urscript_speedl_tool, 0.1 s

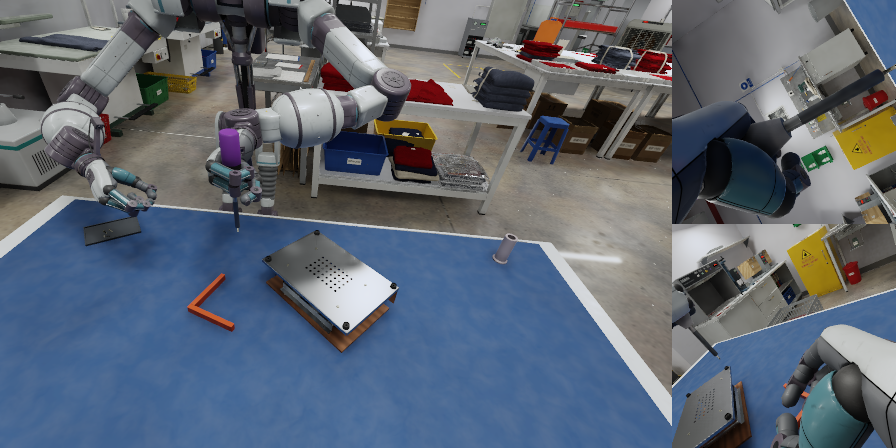R -411 488 688, 87 47 14, 15 2 -99, 1, tips 24 43 133, 27 74 136, 8 54 93. L -115 326 527, 72 3 -69, 69 8 72, 0, tips 48 -74 129, 29 -47 85, 8 -47 83. Base. Camera 1461, 6 60 80, 100 -10 0

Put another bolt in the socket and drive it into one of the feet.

speedl(in_tool([-0.134, -0.098, -0.095, -0.06, -0.76, 0.05]), a=5) # right
rq_move(253) # right
set_thumb([0.000, 0.000, 0.000]) # right
set_index([0.000, 0.000, 0.000]) # right
set_middle([0.000, 0.000, 0.000]) # right
speedl(in_tool([0.077, 0.070, 0.190, 0.00, 0.00, 0.00]), a=5) # left
rq_move(255) # left
set_thumb([0.000, 0.000, 0.000]) # left
set_index([0.000, 0.000, 0.000]) # left
set_middle([0.000, 0.000, 0.000]) # left
set_base([0.000, 0.000, 0.00])
